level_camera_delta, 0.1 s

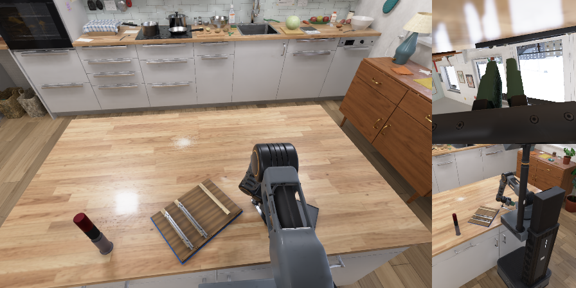R 282 783 435, 78 49 -39, 44 0 90, 10. Base. Camera 829, 0 68 73, 100 0 0

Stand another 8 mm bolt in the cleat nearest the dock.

R503500499 B500500500
